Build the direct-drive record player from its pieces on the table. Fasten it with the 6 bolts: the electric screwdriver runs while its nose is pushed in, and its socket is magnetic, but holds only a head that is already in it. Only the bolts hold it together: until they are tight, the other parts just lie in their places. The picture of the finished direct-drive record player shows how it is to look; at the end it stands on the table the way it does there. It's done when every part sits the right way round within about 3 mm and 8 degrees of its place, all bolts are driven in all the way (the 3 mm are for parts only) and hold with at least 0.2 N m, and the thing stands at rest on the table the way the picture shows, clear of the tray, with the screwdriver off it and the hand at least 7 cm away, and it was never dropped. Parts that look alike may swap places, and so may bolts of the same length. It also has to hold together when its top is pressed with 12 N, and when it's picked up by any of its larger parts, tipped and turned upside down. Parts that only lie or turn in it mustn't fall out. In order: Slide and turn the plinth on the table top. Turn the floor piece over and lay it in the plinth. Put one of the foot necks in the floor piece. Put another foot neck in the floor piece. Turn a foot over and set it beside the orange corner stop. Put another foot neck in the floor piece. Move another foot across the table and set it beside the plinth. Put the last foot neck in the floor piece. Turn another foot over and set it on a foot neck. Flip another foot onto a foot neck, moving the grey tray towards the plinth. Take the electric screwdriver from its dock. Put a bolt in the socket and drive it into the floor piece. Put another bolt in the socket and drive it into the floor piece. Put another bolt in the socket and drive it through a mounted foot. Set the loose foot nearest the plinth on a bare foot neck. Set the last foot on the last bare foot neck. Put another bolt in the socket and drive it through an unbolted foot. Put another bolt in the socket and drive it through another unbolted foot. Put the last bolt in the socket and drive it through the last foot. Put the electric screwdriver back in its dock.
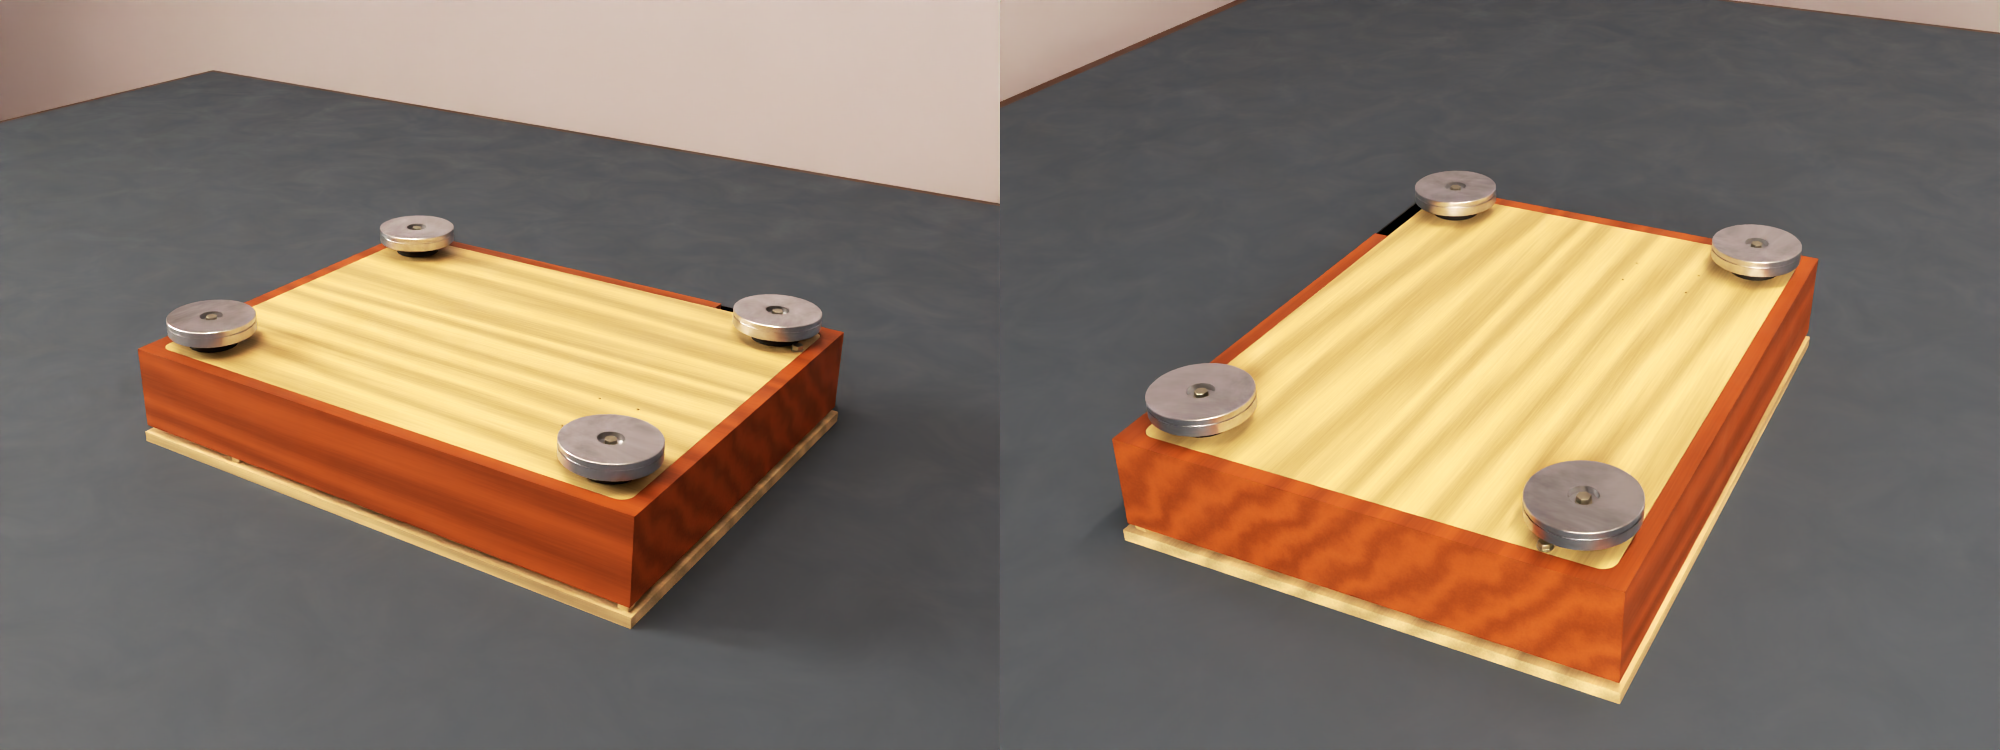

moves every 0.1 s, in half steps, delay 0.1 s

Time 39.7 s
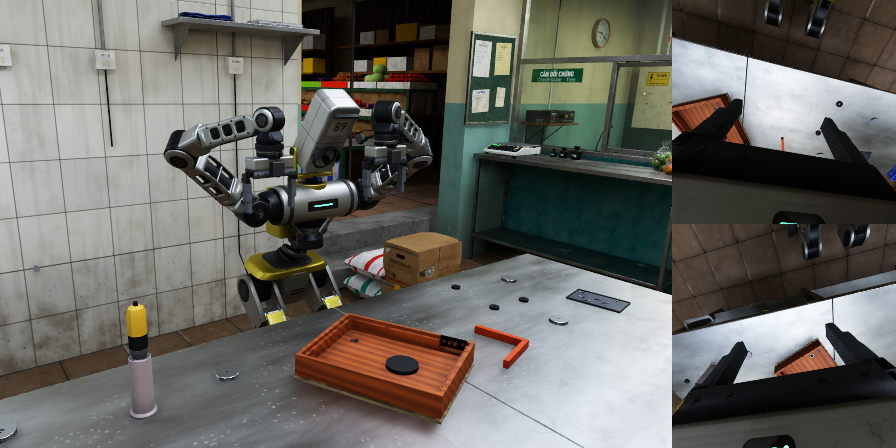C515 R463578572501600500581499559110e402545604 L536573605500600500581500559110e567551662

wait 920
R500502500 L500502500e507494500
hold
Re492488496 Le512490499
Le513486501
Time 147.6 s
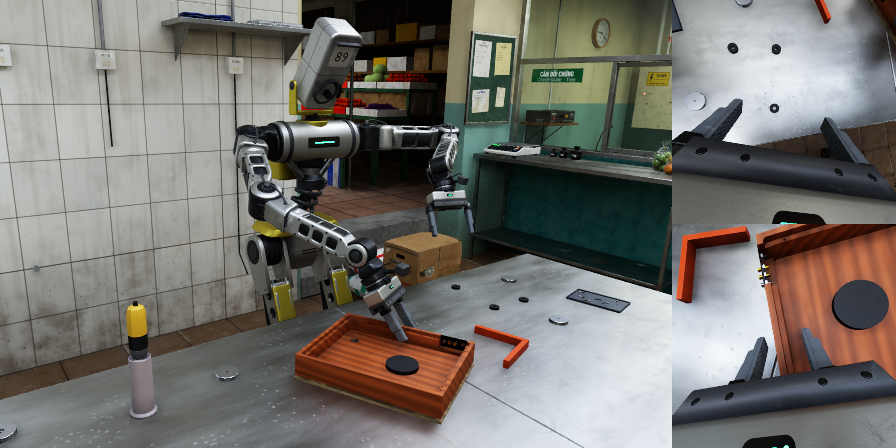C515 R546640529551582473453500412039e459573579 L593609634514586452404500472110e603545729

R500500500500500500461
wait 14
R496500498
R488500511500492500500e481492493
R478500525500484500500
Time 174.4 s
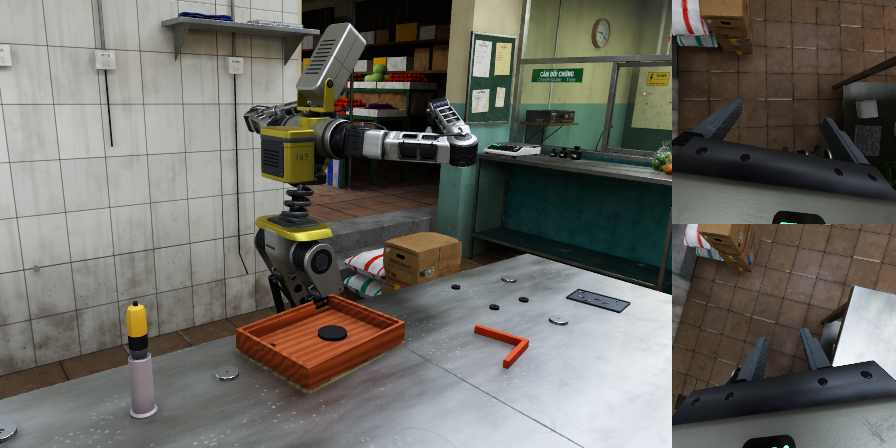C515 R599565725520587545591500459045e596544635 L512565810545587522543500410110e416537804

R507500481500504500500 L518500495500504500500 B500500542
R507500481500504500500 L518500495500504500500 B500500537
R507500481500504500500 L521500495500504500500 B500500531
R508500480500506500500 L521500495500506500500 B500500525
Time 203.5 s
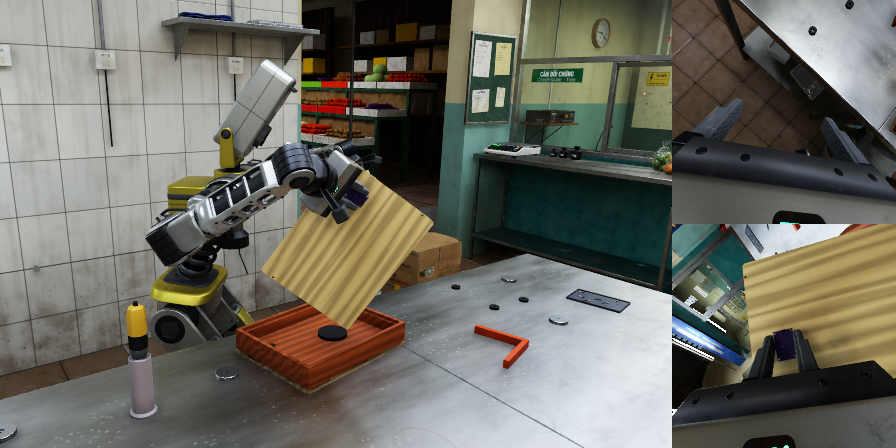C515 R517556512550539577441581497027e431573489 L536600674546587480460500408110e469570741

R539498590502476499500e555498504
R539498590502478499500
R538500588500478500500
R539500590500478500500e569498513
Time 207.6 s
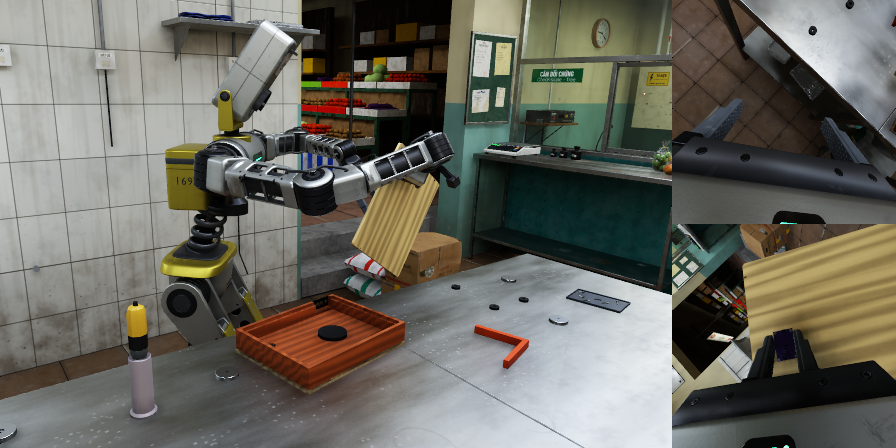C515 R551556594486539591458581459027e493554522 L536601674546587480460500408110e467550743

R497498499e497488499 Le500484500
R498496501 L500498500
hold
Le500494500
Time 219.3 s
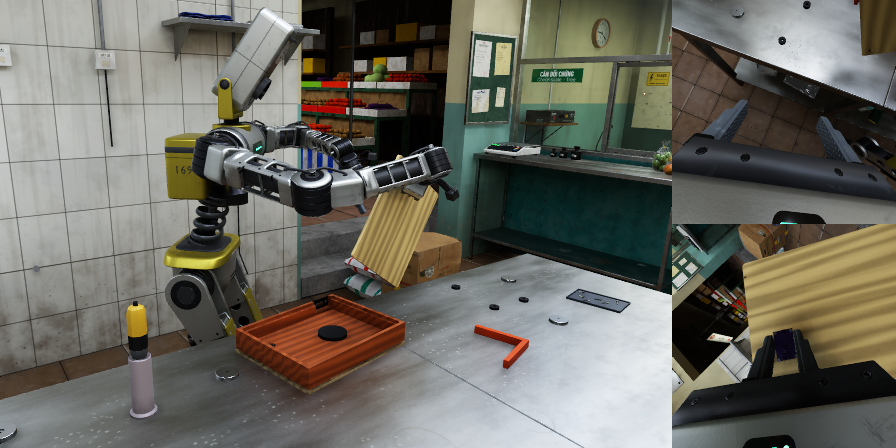C515 R551567594486539591458581459027e491558521 L536595664550581469427520435096e470546741

R499544498 L494476451516556470500
R499532498 L495476453518554469495
R499522498 L495474450516552467500
R499514498 L494474448516552467495e518490490
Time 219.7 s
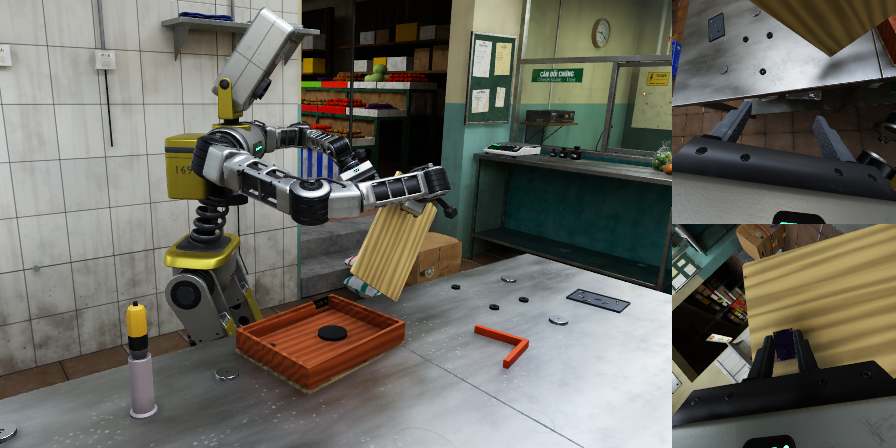C515 R551576594486539591458581459027e490562521 L535590653553573457415546474086e473546740

R500510500 L495474450517552464500
R500508500 L495472450516552463495
L494474451516550463500
L493472450516548460495
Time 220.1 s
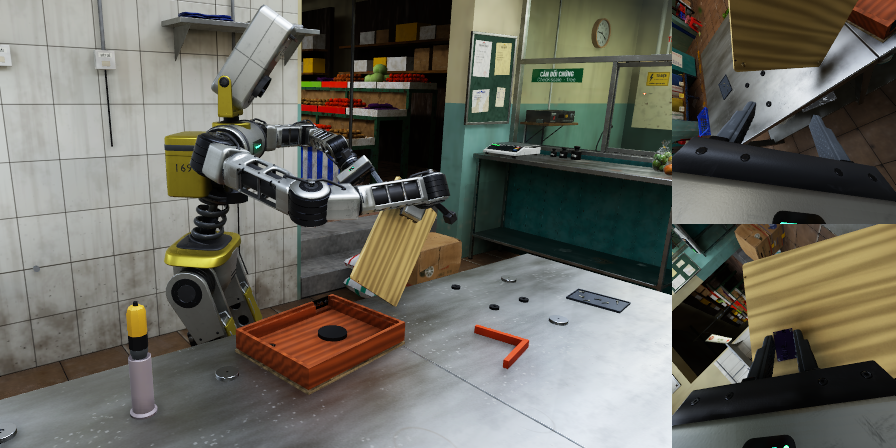C515 R551579593486539591458581459027e490562521 L533584642552565445428568513076e477545738

L491474448515548458500
R498498501 L490476449515548458495
L492476452514546457500e522486485
R500498500 L494474451513544455495
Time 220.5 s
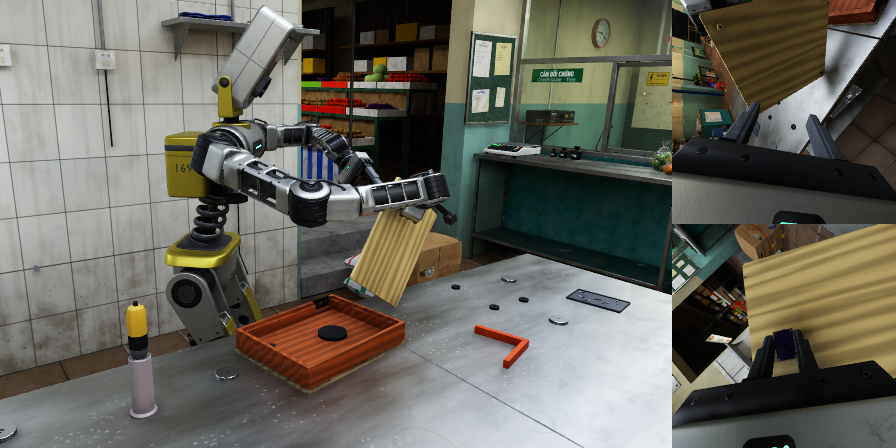C515 R551579594486539591458581459027e489562521 L532578630549556434462582542066e481543734

L494474451515542454500
L494474451514542452495
L495470446511540452500
L496470440511540452495
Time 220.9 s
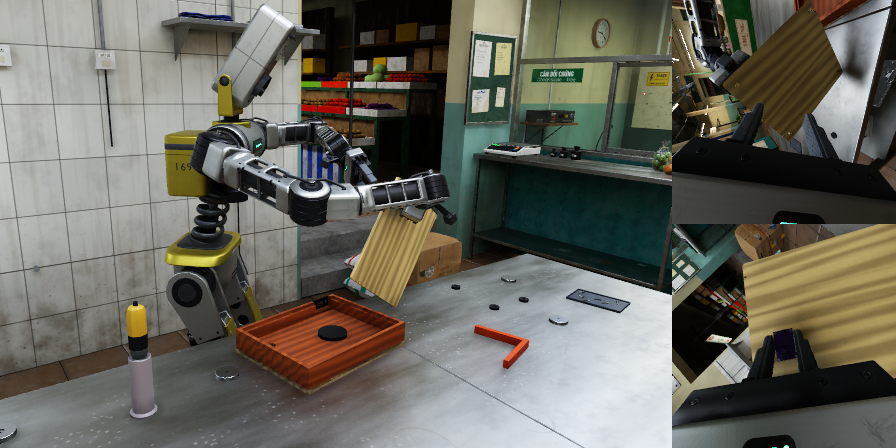C515 R551579594486539591458581459027e489561521 L530572619545547424509583556056e487541730

L501474441511538449500
L508480444509536448500
L521486445505524465500e536482457
L530492448503512483500
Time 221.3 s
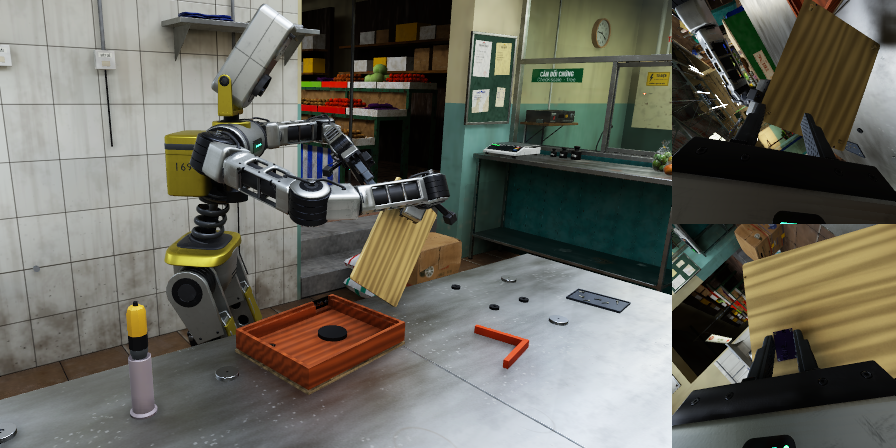C515 R551579594486539591458581459027e490562521 L531567606538537415552567553051e495538721

L527494458501504494500
L521496474
L512500489
L505500497
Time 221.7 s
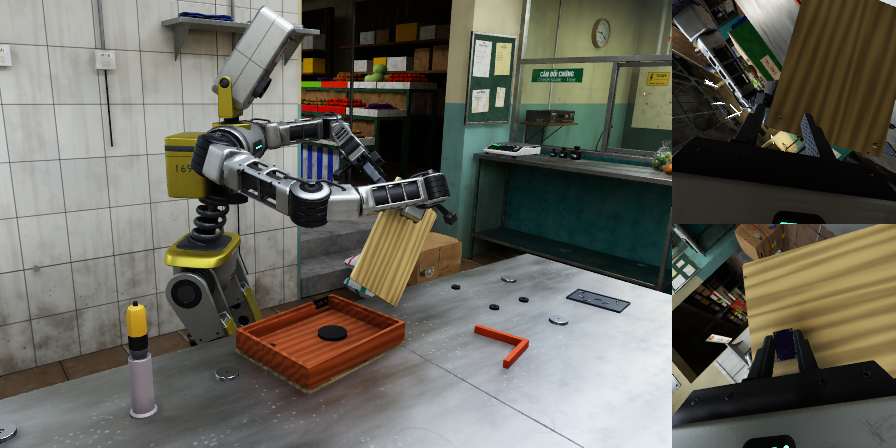C515 R551578594486539591458581459027e490562521 L537566598537536414557564552051e500536715

hold
hold
hold
L498500501
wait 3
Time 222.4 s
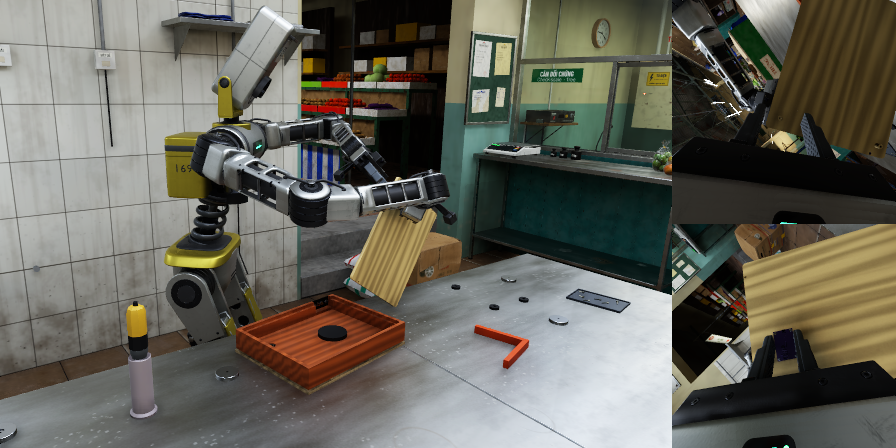C515 R551579594486539591458581459027e490562521 L537567598537536414557564552051e500536715

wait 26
L500500500500500500475
L504500492
L512500482499500498482
L514500478
L514500481
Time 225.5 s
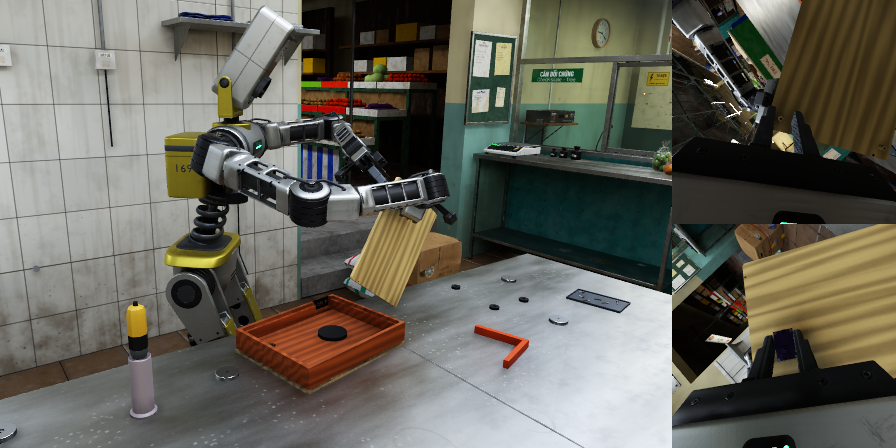C515 R551579594486539591458581459027e490562521 L539567596537536414557564551024e502537712

L512498485
L510500491
L506500494
hold
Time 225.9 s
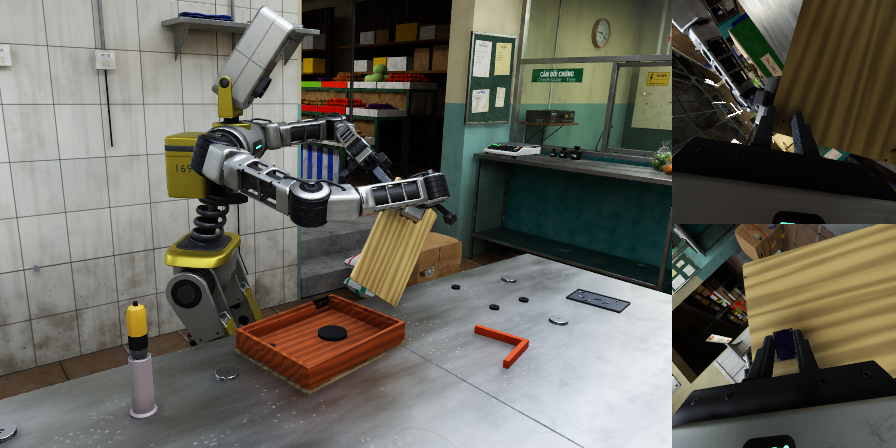C515 R551579594486539591458581459027e490562521 L541567593537536414557564551024e503536709

hold
L500500500500500500476
hold
hold
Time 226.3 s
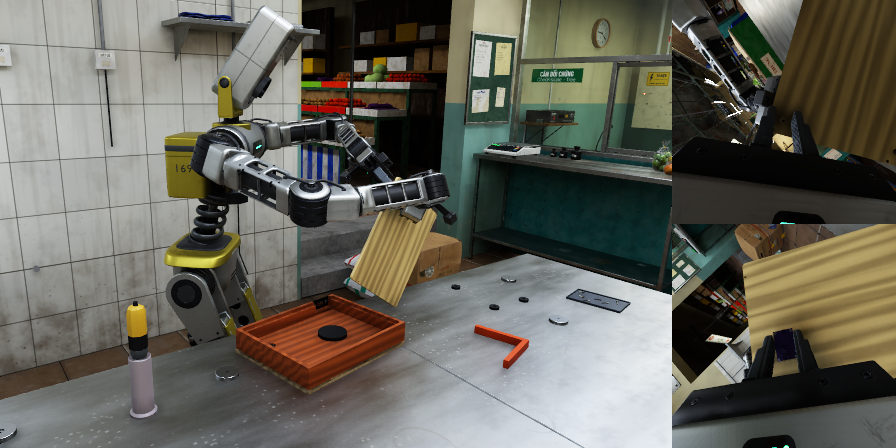C515 R551578593486539591458581459027e490562521 L541567593537536414557564551008e503536709

hold
hold
hold
hold
hold
hold
R500500500
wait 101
R500500500498500501518
hold
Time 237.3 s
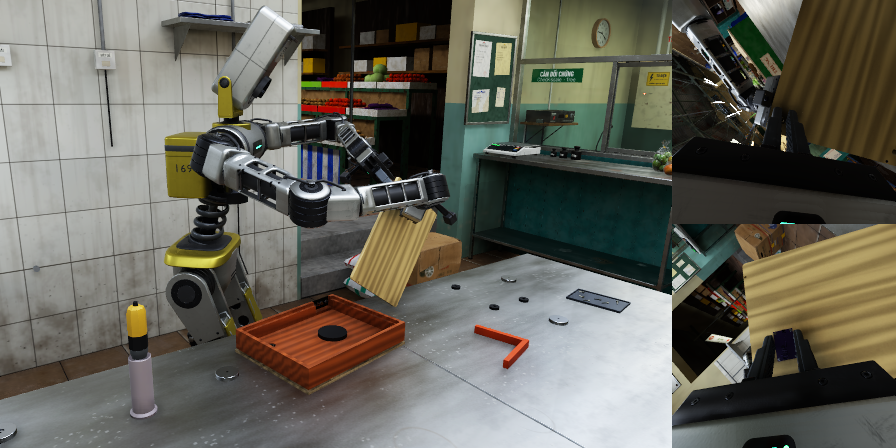C515 R551579593486539591458581459027e490562521 L541567593537536414557564552009e503536709

R498500501500500500500
hold
R501500497
R517500482
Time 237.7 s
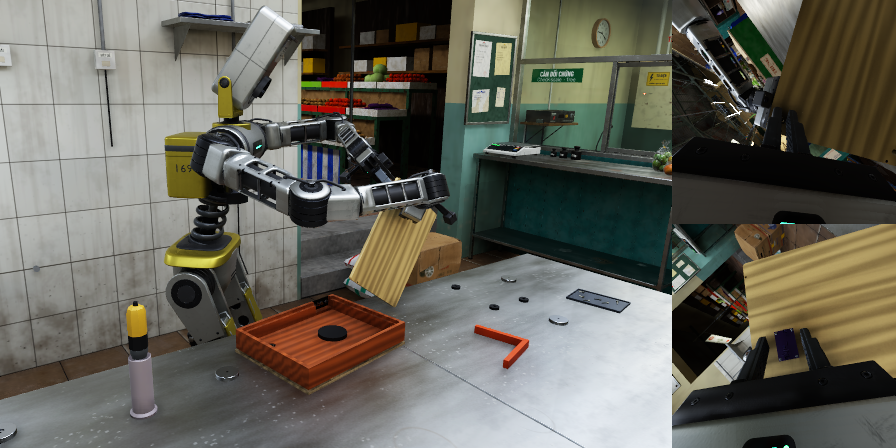C515 R551579594486539591458581459045e490562521 L541567593537536414557564552009e503536709

R533500463
R541504450
R540512444
R534520439494506502500
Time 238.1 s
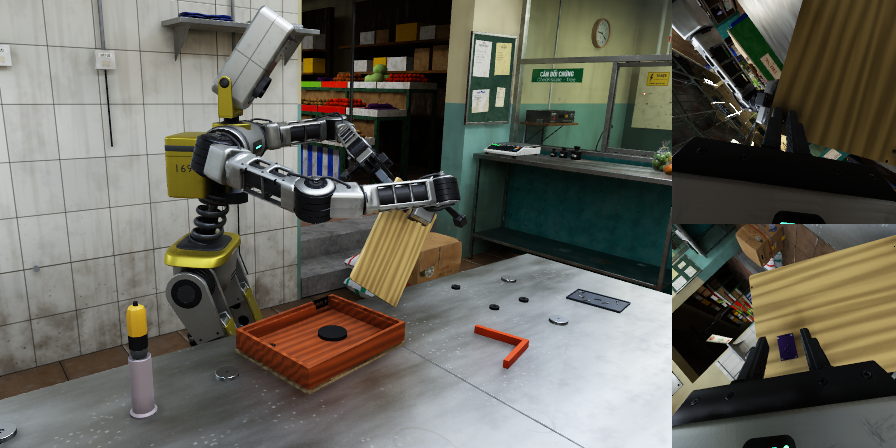C515 R558579585486539591458581459045e494559527 L541567593537536414557564552009e503536709

R527528433487514502500 L500498500500500500500
R521536431484516501500 L508500494502488503500
R513542431484518501500 L519500485503474505500
R511544434482518502500 L527502482504468507500
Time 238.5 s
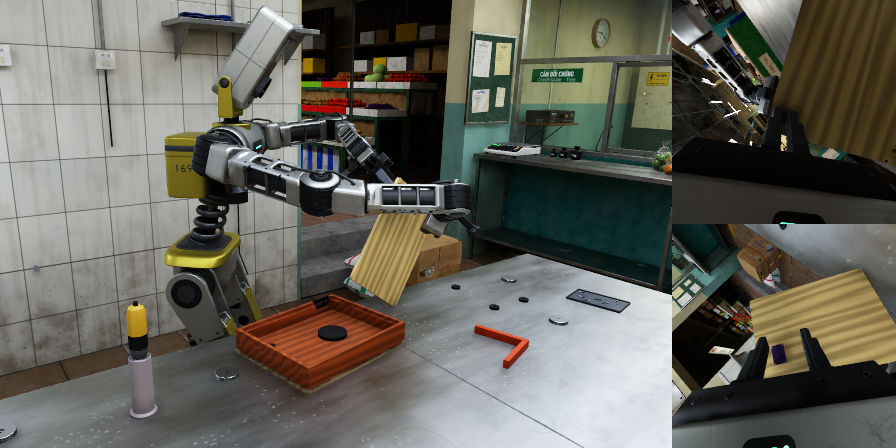C515 R563586570494547588453577456045e494558526 L543567592542538418552564556009e505540706

R509544434481518501500 L529500483504466507500
R509542434483518500500 L530500487506466508500
R506542433484518501500 L531500489506466508500
R503542433482516502500 L533502492504468509500
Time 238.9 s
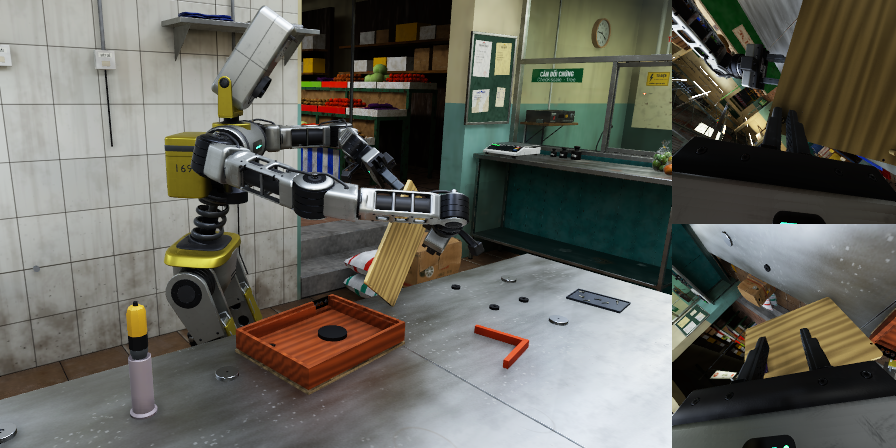C515 R565595556506558581446571454045e490558521 L549567588559545432532564570009e509541696

R500542432479514502500 L535502495504468509500
R496544433479514502500 L537504501503468512500
R491544433479514502500 L538506503503468512500
R491544433478512500500 L541508506503468512500
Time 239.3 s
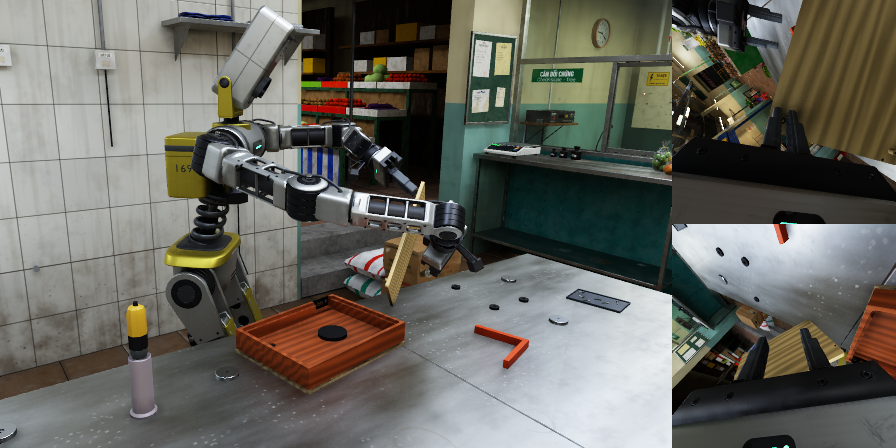C515 R565605541513569571440563450045e486559516 L557568588569552450508563577009e511540686

R490544432478512500500 L541508511502468513500
R489544433479512502500 L541510518502468513500
R488544436479512502500 L542512523502468513500
R485544435476508500500 L543514529500468514500
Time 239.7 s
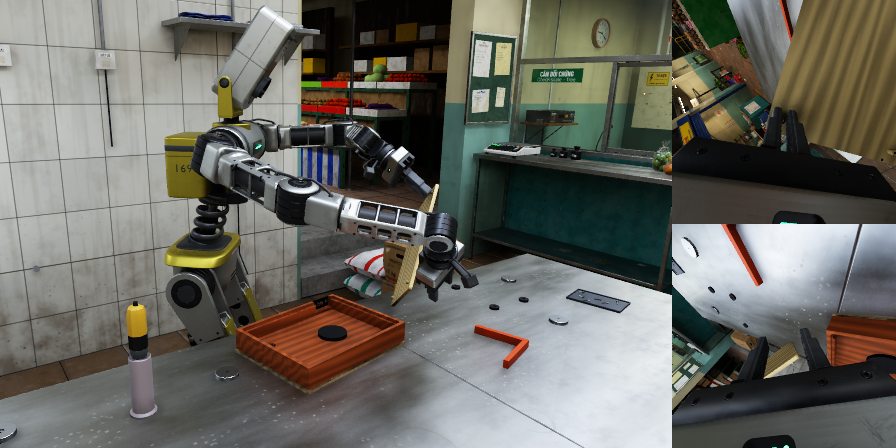C515 R562615526518580558435554447045e482560512 L566570591573560468482562577009e512539678

R481546433470504498500 L541516533498468516500
R479548432470504498500 L539518536497470517500
R478546435470502498500 L535518541497470517500
R483546446466496496500 L532520548497470517500
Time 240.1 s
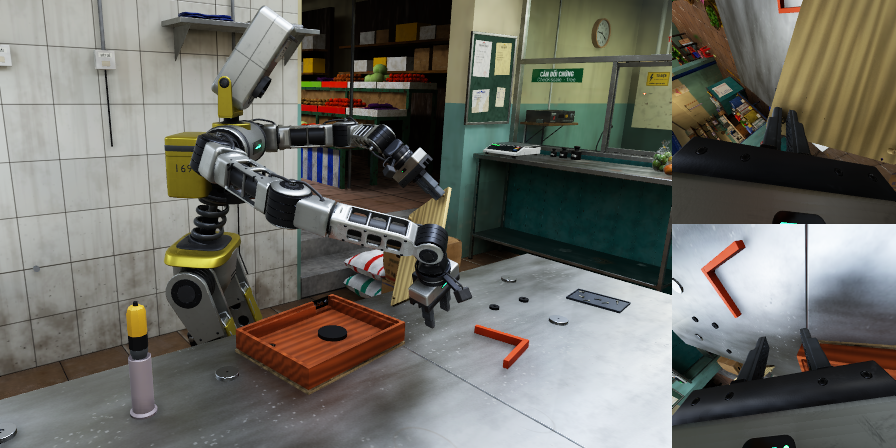C515 R558625512521590539433542439045e477560508 L576573598571569485458559568009e512539674

R489548459463488491500 L530524552494470516500
R492544481461480488500 L525526555494470516500
R497538507463474484500 L521528556492470517500
R505528533469468482500 L516532559492470517500
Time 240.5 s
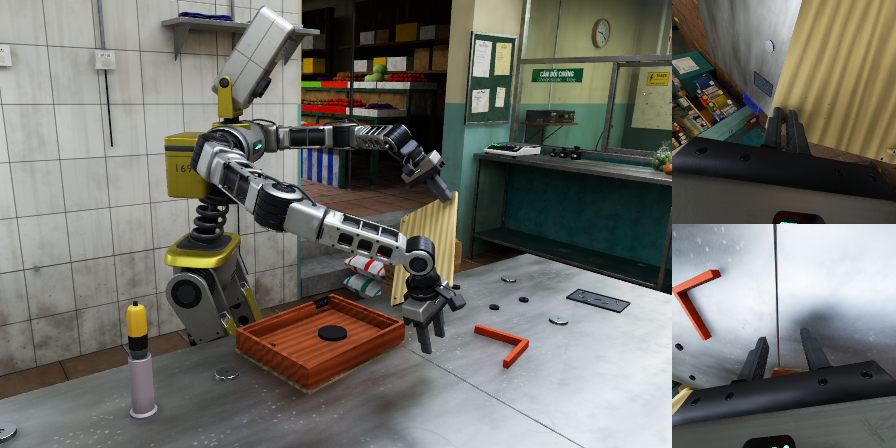C515 R556635505525596515443527422045e473561504 L582577610564576498436555554009e512541674

R510522551475464481500 L514534563490472517500
R509516567485466481500 L508538565488472518500
R506512573492470484500 L503540565488472518500
R505504576495474486500 L496542565487472516500
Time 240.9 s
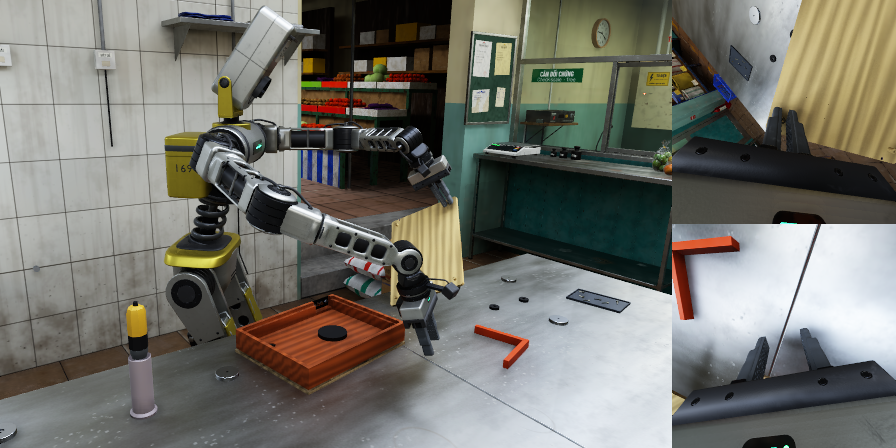C515 R557639517536593507468519407045e471562503 L585584624554584505420550533009e512544680

R503498580498476487500 L493546568484474516500
R500496579500476486500e503498501 L489548570482474517500
R498498576500476486500 L486546572483474514500
R497494574500476486500 L479544569482474512500
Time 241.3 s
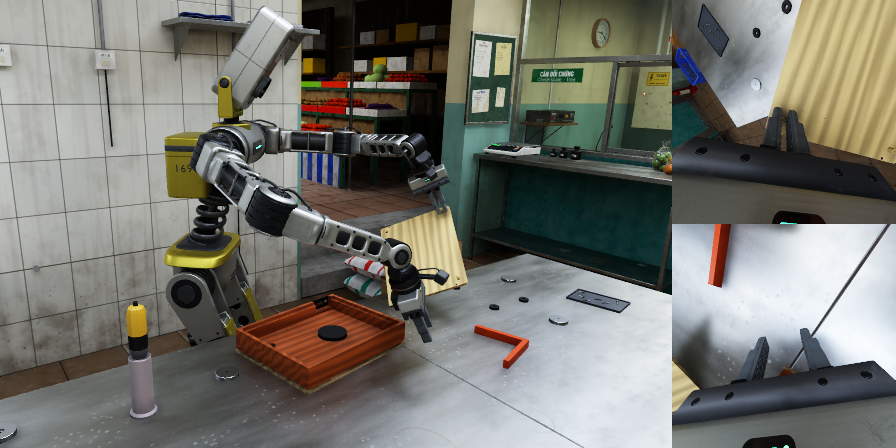C515 R558639534543589513488520403045e472562504 L584594639543590504410542509009e510550691

R494492577501474487504 L473544567482474512500
R491490576502476489500 L469550565480474513500
R488488576505480489500 L466556564479474512500
R484484576507480488500 L466554557482478510500
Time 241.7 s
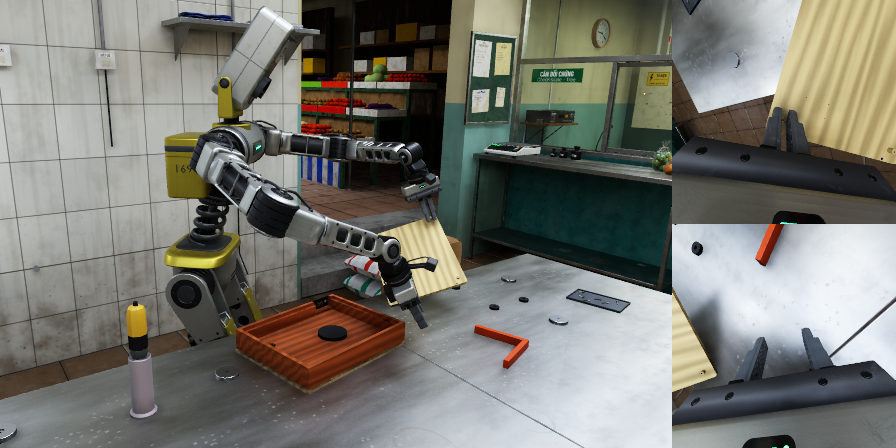C515 R556637551549585522508521403049e472564505 L578605654534594498407533485009e504556705

R480480574507480488500 L465548548484482508500
R482480573507480488500e502500503 L471536536487486506500
R481480576507480488500 L479526526491490504500
R480478578509480489500 L490514514
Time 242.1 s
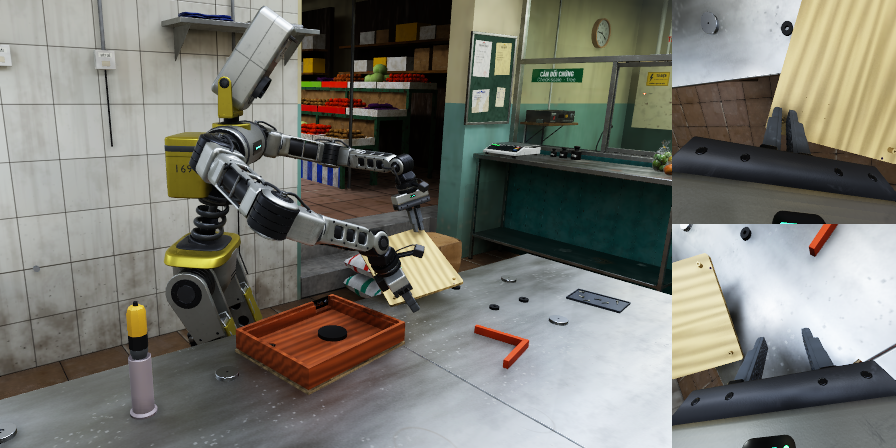C515 R552633567552579533525524406049e473565505 L571615663529595491408525470009e498561714

R478480575508480490500 L496504505498498501500
R480484574507478488500 L500498500
R482492573507480488500
R486512565506484491500e516520520
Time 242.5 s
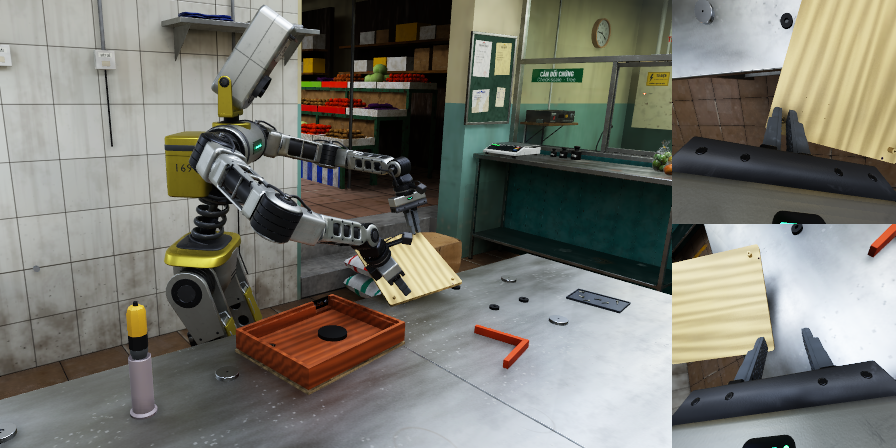C515 R548629584552572546541526413049e474568508 L570616665529595490409524468009e498561715

R494530555504490495500
R499534537
R500530522502498499500
R503518508
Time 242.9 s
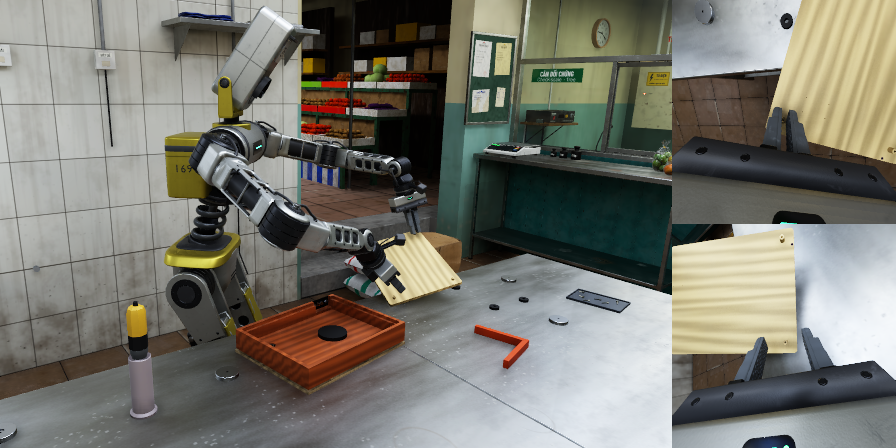C515 R547635595551569551547527416049e477573513 L570616664529595490408524468009e498561715

R501508502
hold
hold
hold
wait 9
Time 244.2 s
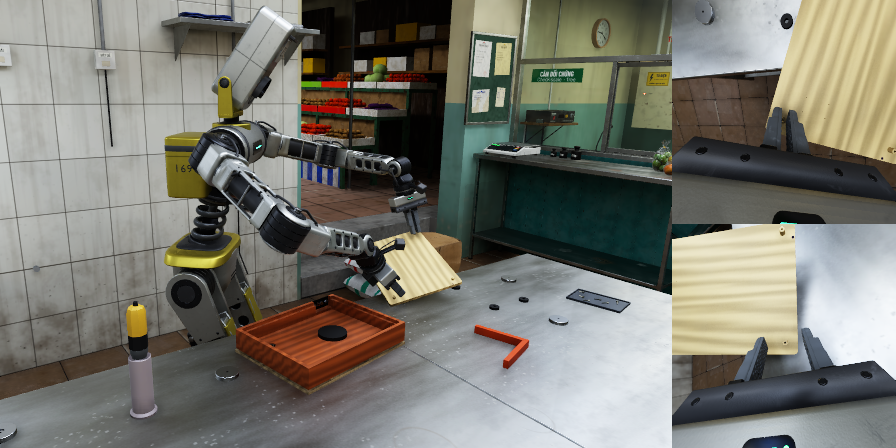C515 R547637595551569551548527416049e477574513 L570616664529595490408524468009e498561715

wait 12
R500500500500500500479
R501508504
R501522512500500500495
R502528513
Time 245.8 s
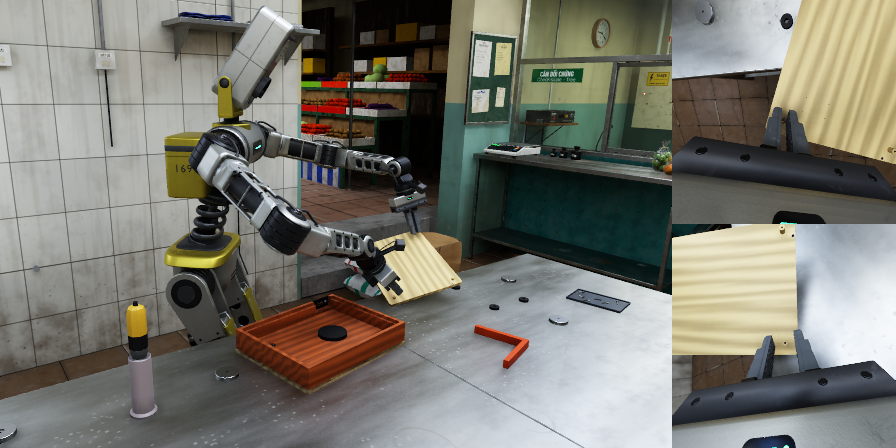C515 R547639596551569551548527416024e477576515 L570616664529595490408524468009e498561715

R501524509
R501518509
R502514506
R501508504
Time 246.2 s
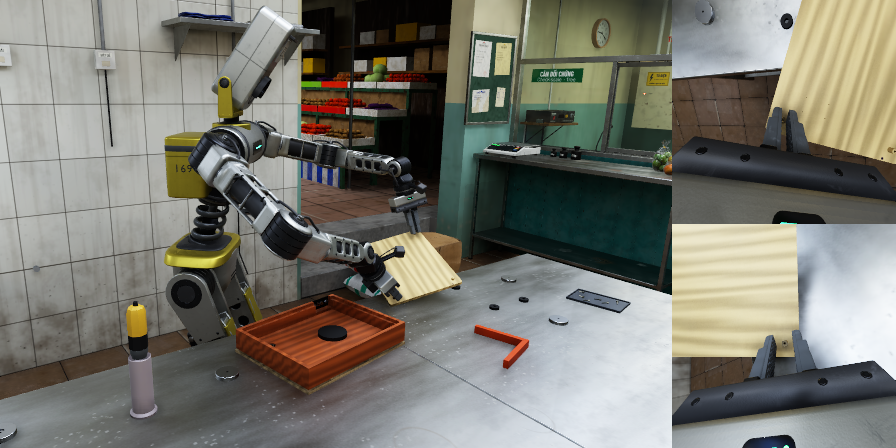C515 R547643598551569551548527416024e478579517 L570616664529595490408524468009e498561715

R501504502
hold
R500500500500500500476
hold
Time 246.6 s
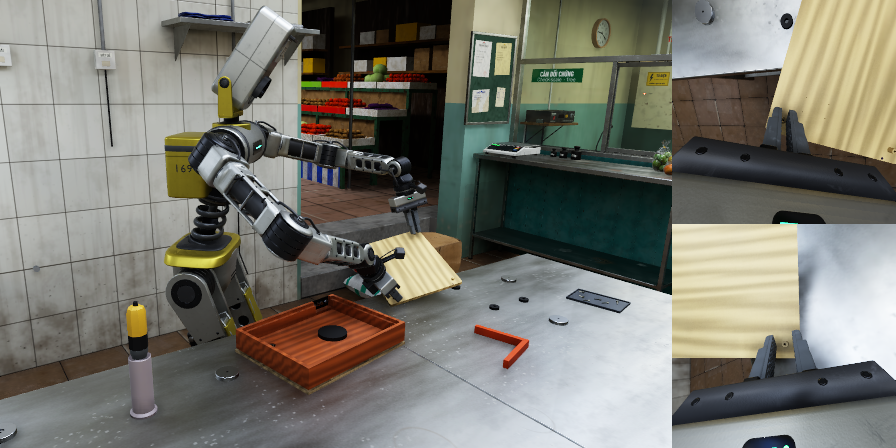C515 R548644598551569551548527416022e478579518 L570616664529595490408524468009e498561715

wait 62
R500500500500500500500
hold
hold
hold
hold
hold
hold
hold
hold
hold
hold
hold
hold
hold
hold
hold
hold
hold
hold
hold
hold
hold
hold
hold
R499496498 L500498500
R499482498496500501500 L499492503497500499500
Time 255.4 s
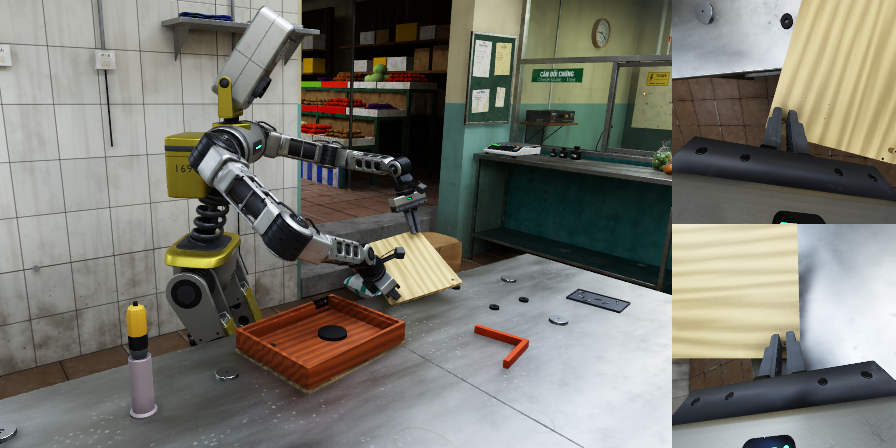C515 R547644598551569551548526416008e478579518 L570616664528595490408524468009e498561715

R498466497492500503500e513472494 L501486504492500503500
R499454496486500505500 L502492506486500505500
R498448494480500506500 L503502508480500506500
R498446494478500507500 L504510509476500507500
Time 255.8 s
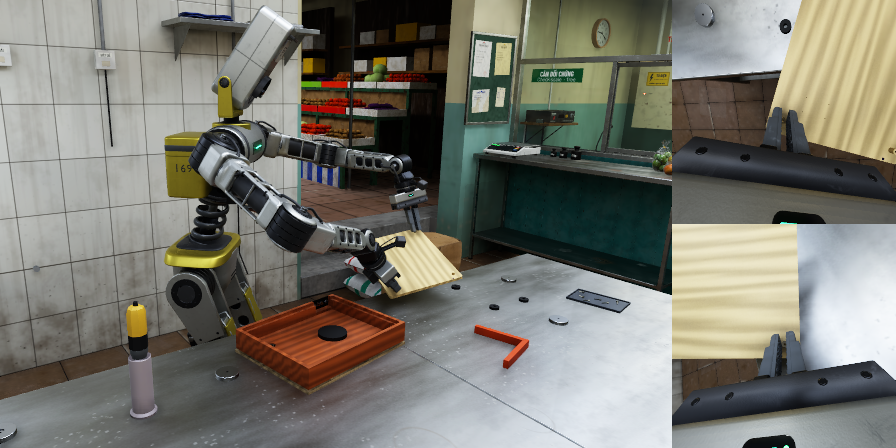C515 R547635597549576542546518413008e481572517 L570615666525595481408517465009e496562716

R498446497478498507500 L503510508476500507500
R497450499478498507500 L498512508478500507500
R492454503478500507500 L494514506478500507500
R484458506481500508500 L486516507480500506500
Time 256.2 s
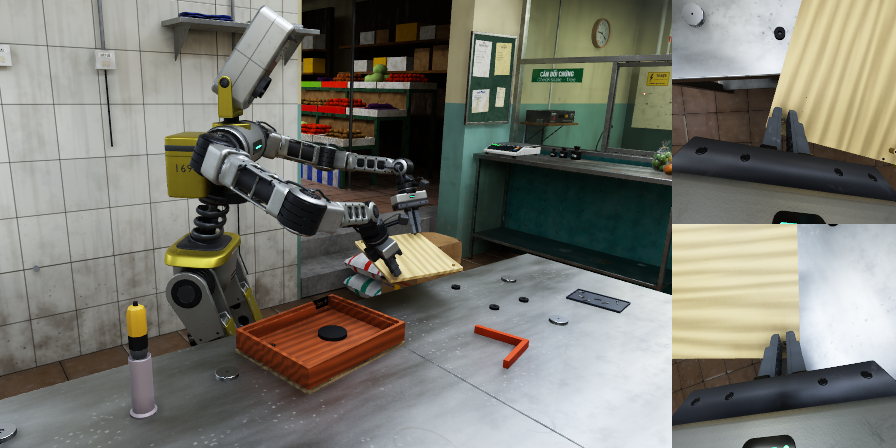C515 R546624596544585528546506411008e487564519 L570618667520591464407506463009e494565718

R472462512484500506500e523470516 L475512510482502505500
R452474522491502504500 L456504517
R435488529 L439498524496502501500
R428494532 L433494526
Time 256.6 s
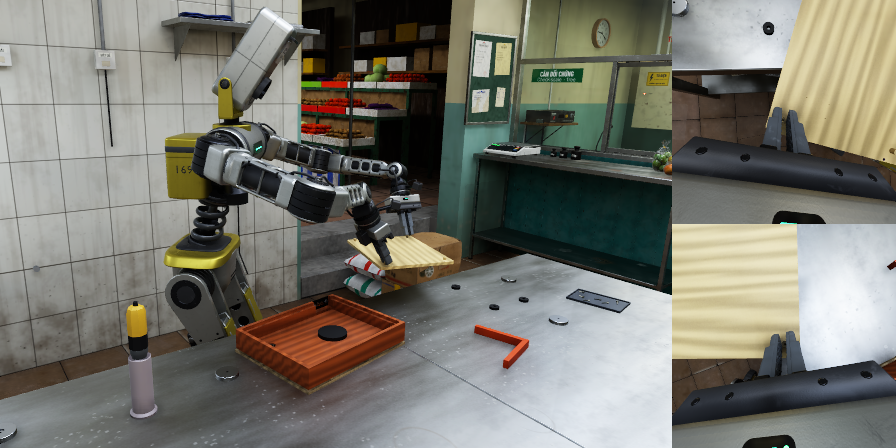C515 R537619600542589520545499411008e490561522 L561619671517588457407500464009e487566726

R428498532503502501500 L436498526500504500500
R439498527 L448500523
R454500521 L461500517
R476500511 L480498509
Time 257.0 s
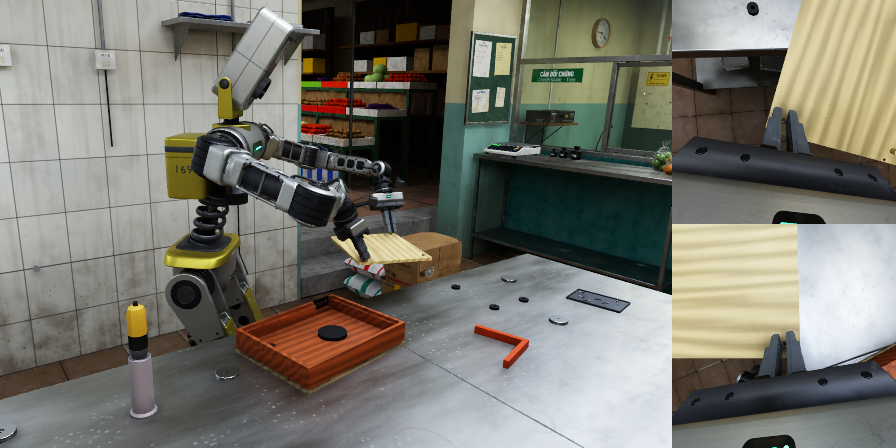C515 R524618606542588520544500410008e491564524 L550619676517588456406501465009e477564734

hold
R500500500500500500500
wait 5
B500500499
R499498498 L501500494500502500500 B500500494
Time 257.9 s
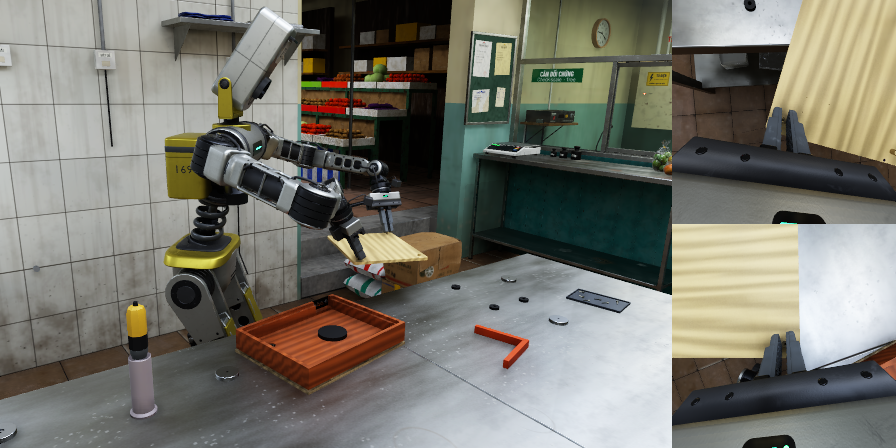C515 R523618606542589520544500410008e491564524 L549619677516588456406500466009e477564735

R499498491500502500500 L505500487 B500500485
R497498481502506499500 L509500474500506500500e519498485 B500500476
R495500475502508499500 L513498465500508500500 B500500467
R494500473503508501500 L513498462500508500500 B500500458
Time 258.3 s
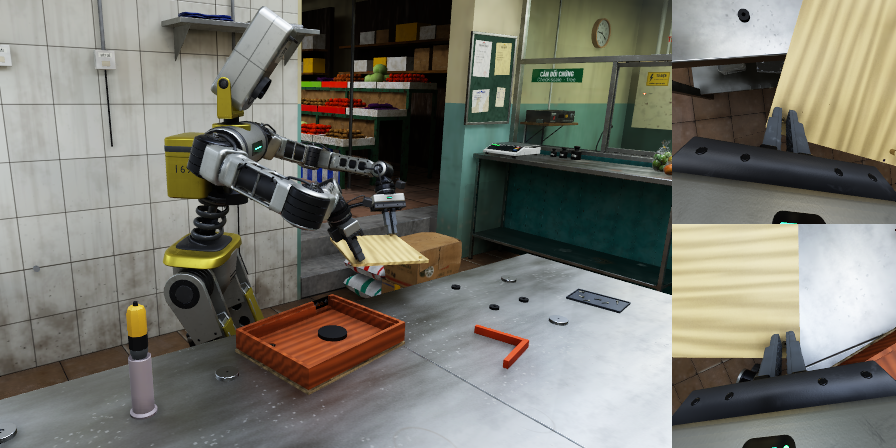C515 R521618598544588517536500407008e482563517 L553619666513588455404500474009e488564727

R494500473501508502500 L510500462500508500500 B500500450
R492498474500506500500 L509500463500508500500 B500500443
R490498478500506500500 L505498465500506500500 B500500437
R491500480500506500500 L503498469499506498500 B500500431
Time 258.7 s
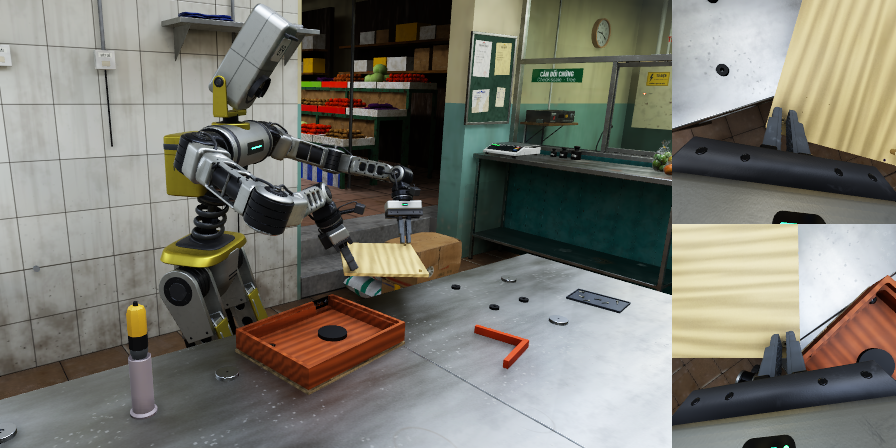C515 R514618577546589507515500401008e460563505 L560619636502589454400500495009e509566708

R492500484500506500500 L501498473499506498500 B500500427
R491498487 L499500477 B500500423
R493498490502504499500 L498498482500504500500 B500500421
R494498492 L497498485 B500500419
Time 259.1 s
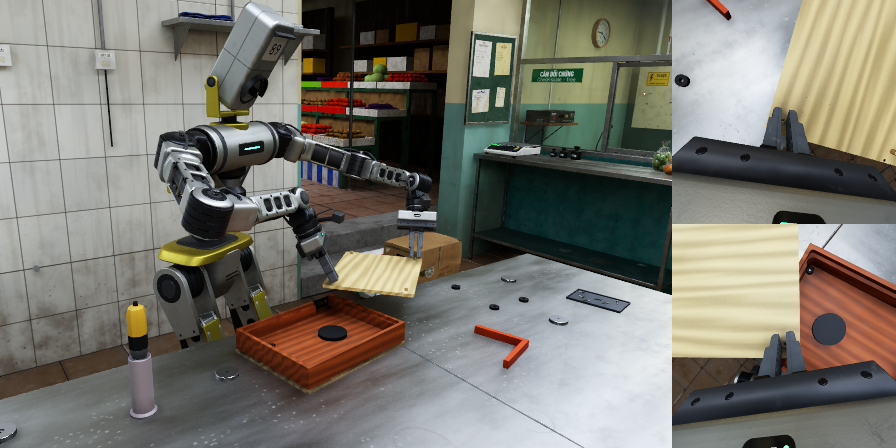C515 R500618554546589495489500401008e429563498 L560619599490589455402500521009e529567681

R495498496500502500500 L496500491498502501500 B500500419
B500500420
R501500502 L500498500 B500500423
R505500504 L502498506 B500500426
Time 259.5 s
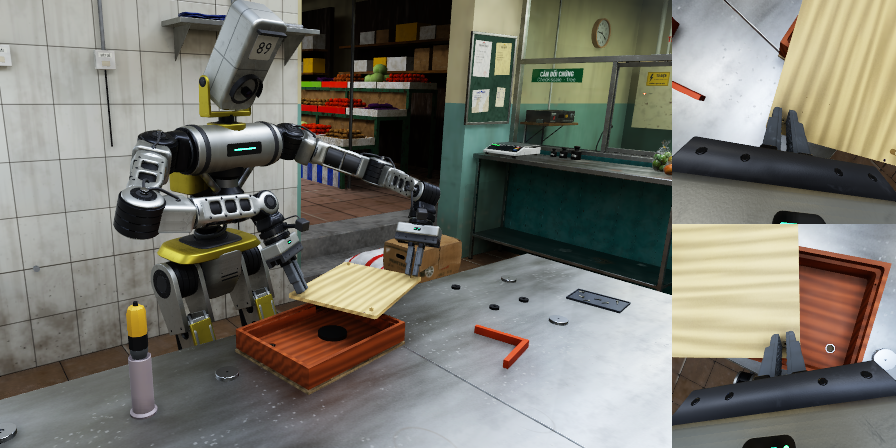C515 R480618536543589483464500407008e398563500 L550619564478588459411500546009e540567652

R508500504500498500500 L504498509500498500500 B500500430
R509498506500496500500 L506498513500496500500 B500500434
R513498508e513494498 L508498516 B500500440
R516498509499496498500 L512498521500496500500 B500500448
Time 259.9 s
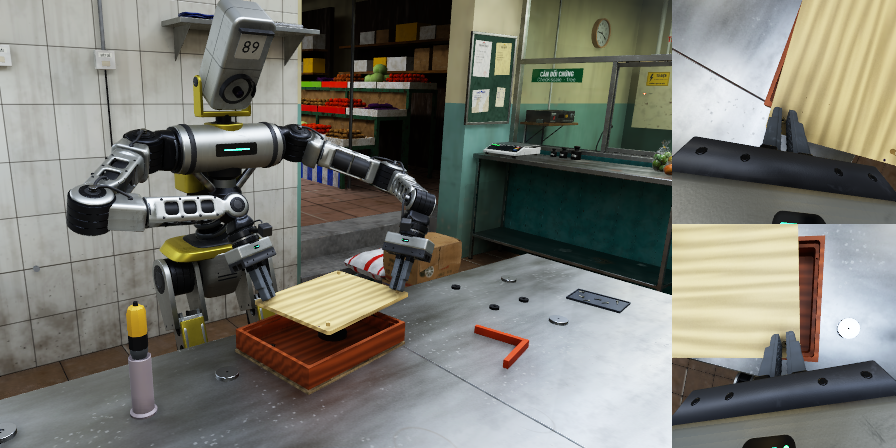C515 R463618527539589475446500416008e377563507 L537619541471588464422500562009e545566630

R520498508499494498500 L516500523498494501500 B500500456
R523500509500492500500 L518500527498494501500 B500500463
R524498510502492499500 L521498527500494500500 B500500472
R526498509502492499500 L522498529500492500500 B500500481
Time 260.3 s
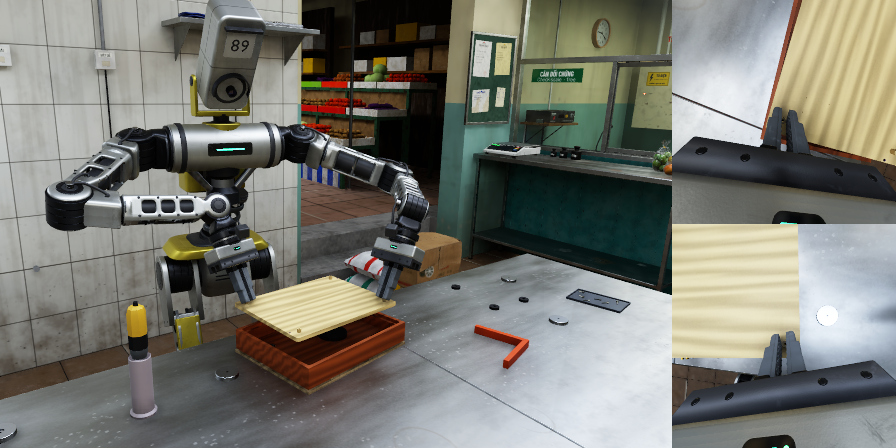C515 R455619523537589472440500420008e368563512 L530619531468588466427500569009e547565622

R527498511500492500500 L523500530500492500500 B500500490
R527498511500492500500 L523500530500492500500
R524498510499494498500 L521500527500494500500
R517500508501496497500 L513500520500496500500
